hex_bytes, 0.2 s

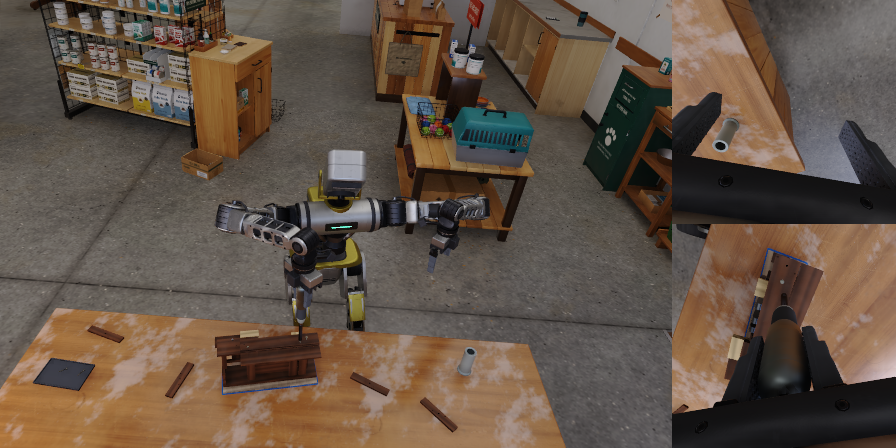R -22 1000 1008, 0 100 0, 67 0 -74, 34. L 431 1046 1273, 1 100 0, 61 -1 79, 110. Base. Camera 1346, 4 58 81, 100 -8 0

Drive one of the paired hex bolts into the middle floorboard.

80680080A800800800C77800800800800800800000800800800
